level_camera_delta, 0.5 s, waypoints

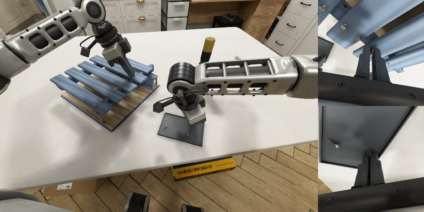R 118 390 271, 32 94 11, -32 0 95, 2. L -103 296 421, 36 93 2, -7 1 100, 6. Base. Head 11 49. Camera 407, 0 75 66, 100 0 0

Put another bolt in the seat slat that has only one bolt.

R493478506496503512498 L500504500500500500494 B500500500
